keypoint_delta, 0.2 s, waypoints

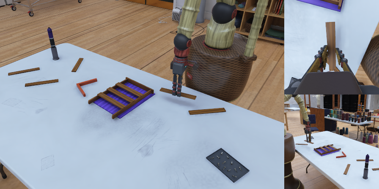R 192 731 1072, 1 100 -2, 43 1 90, 30. Base. Camera 828, 0 58 82, 100 0 0

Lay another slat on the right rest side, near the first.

R454501528498500509499499499 B500500500
